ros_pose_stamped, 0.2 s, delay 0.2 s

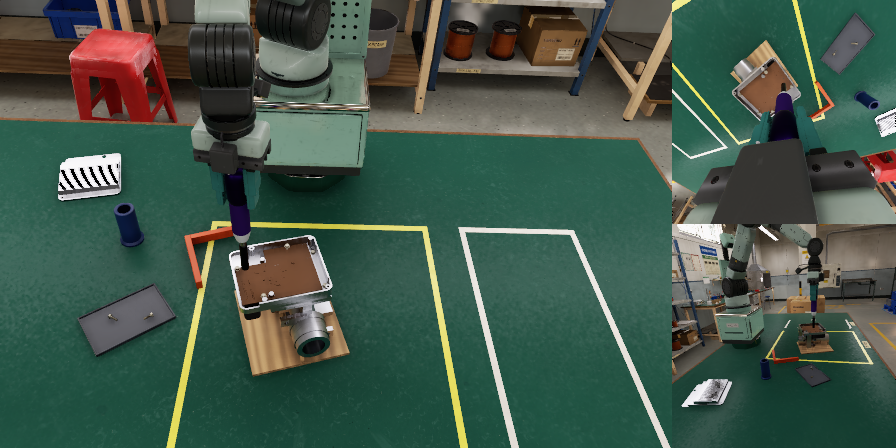R 462 -95 312, -1 1 -100, -18 -98 0, 35. Camera 1090 14 869, -72 4 -70, 1 100 5
pose: {position: {x: 0.4615, y: -0.0945, z: 0.3116}, orientation: {x: -0.996, y: 0.092, z: 0.006, w: 0.002}}
gripper: {position: 0.0346}

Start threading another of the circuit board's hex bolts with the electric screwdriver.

pose: {position: {x: 0.5005, y: -0.0621, z: 0.3044}, orientation: {x: -0.996, y: 0.092, z: 0.005, w: 0.002}}
gripper: {position: 0.0266}
